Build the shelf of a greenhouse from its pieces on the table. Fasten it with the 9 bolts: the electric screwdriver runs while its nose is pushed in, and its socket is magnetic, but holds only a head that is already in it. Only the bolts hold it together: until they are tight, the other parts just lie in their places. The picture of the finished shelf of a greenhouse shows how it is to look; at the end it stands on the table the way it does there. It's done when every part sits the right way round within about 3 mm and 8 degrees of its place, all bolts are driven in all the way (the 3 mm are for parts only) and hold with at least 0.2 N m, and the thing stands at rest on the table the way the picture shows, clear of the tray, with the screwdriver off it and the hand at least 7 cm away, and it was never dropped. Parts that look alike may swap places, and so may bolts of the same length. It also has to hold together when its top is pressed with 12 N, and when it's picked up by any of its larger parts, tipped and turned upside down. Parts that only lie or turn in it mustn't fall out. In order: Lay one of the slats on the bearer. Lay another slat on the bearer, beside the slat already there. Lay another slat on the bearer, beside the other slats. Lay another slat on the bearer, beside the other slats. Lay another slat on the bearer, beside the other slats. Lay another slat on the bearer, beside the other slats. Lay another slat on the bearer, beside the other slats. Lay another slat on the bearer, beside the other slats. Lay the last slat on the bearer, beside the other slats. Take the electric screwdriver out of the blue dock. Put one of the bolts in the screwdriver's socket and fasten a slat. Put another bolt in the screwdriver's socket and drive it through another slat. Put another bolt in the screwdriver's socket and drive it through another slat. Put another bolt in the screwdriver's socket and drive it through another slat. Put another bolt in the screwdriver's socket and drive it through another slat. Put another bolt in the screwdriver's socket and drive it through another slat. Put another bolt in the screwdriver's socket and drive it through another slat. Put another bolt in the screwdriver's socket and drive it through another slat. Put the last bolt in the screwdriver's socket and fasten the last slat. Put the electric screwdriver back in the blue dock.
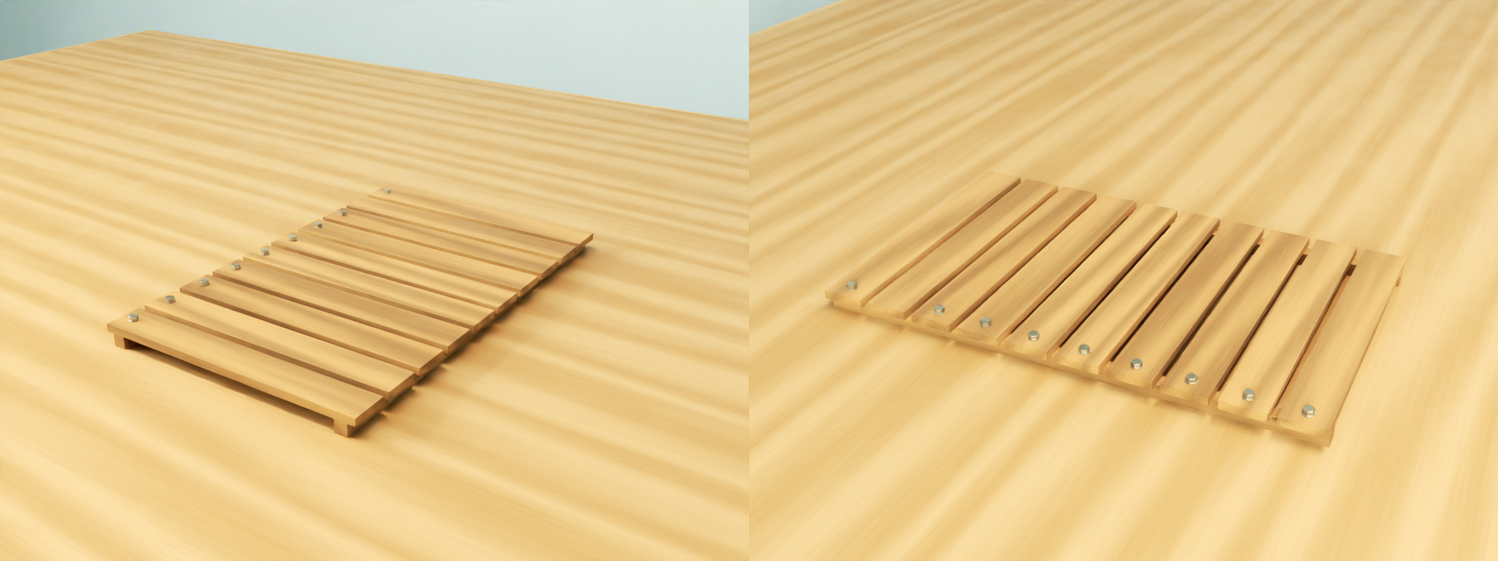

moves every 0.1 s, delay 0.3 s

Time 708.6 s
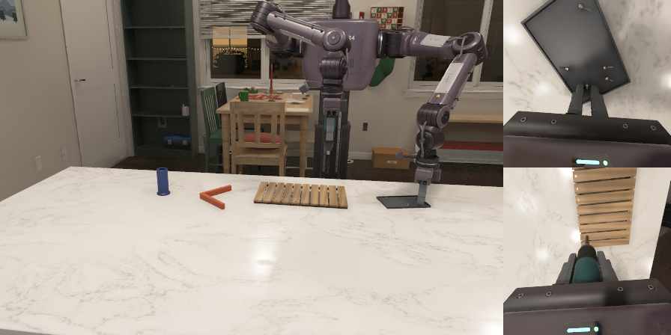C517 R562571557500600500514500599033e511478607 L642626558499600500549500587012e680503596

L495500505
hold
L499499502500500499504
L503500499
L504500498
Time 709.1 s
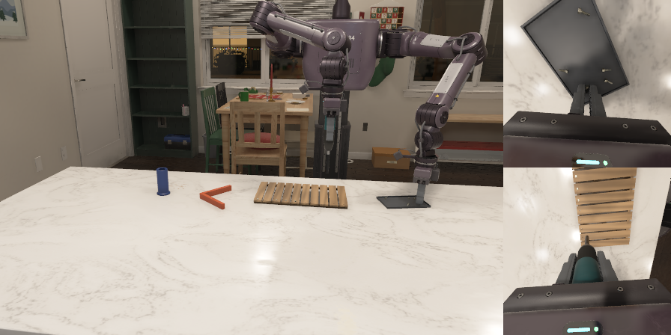C517 R562571557500600500514500599033e511478607 L640626559499600500549500587006e680503596

L503501500
L501501501
L500500501500500500497
hold
hold
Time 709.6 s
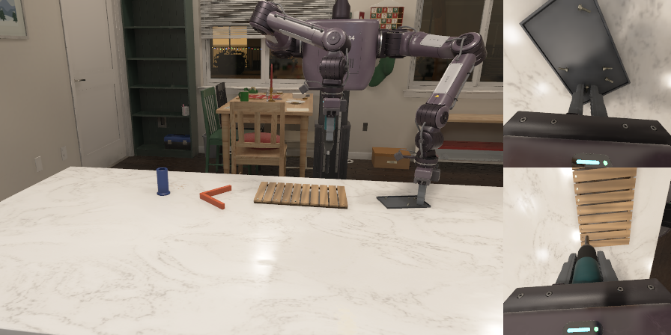C517 R562571557500600500514500599033e511478607 L641627559500600500549500587010e679504596

hold
hold
hold
hold
hold
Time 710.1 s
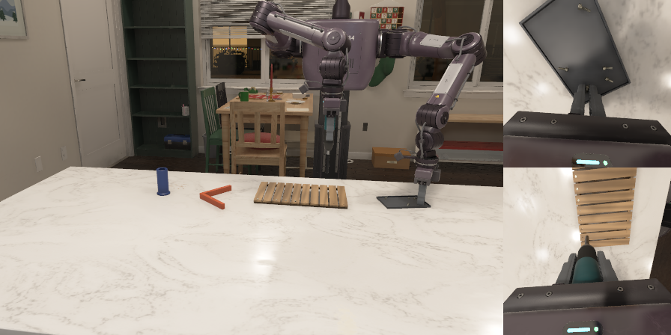C517 R562571557500600500514500599033e511478607 L641627559500600501549500587007e679504596

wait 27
L500500501500500500506
hold
hold
L500500501499500500500
hold
R499499501 L499499500
L499496501
L501491500
L504487499
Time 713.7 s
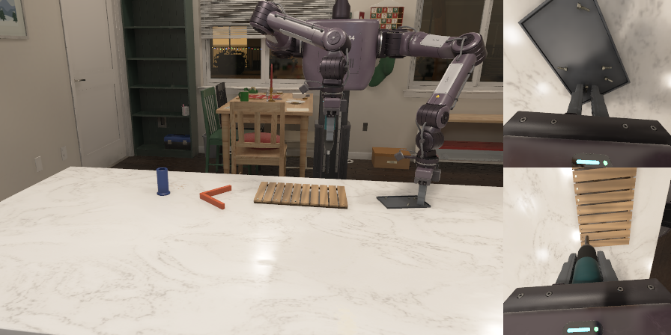C517 R562571557500600500514500599033e511478607 L642627559500600500549500587013e680504596

L506486498
L508487496
L506491497
hold
L500499501
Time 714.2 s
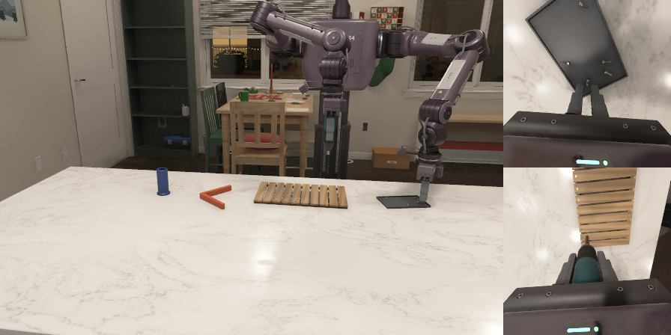C517 R562571557500600500514500599033e511478607 L643622558500600500549500587013e682501597

L500499501
hold
hold
hold
hold
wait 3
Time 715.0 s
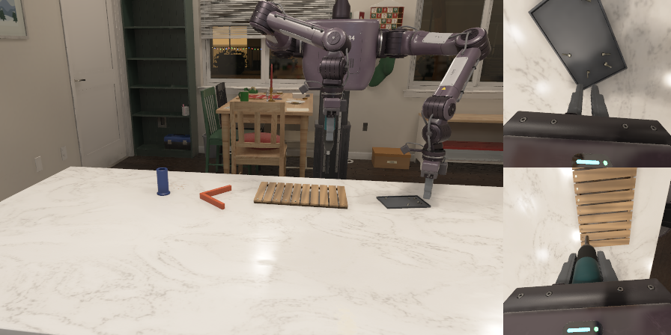C517 R562571557500600500514500599033e511478607 L645620557500600500549500587013e683500598

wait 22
L495503504500502500500
L489507507500504500500
L490509507500504500500
L495508504
L498506503
L499504502
L499502501
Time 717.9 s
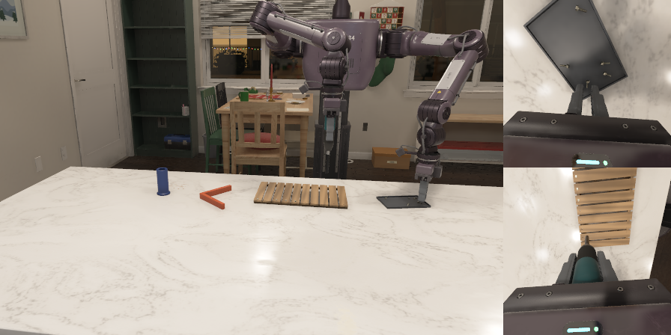C517 R562571557500600500514500599033e511478607 L642624558500600500553500585013e681501596

L499501501
hold
L500500502
L500500502500500500497
L500500502500500500508
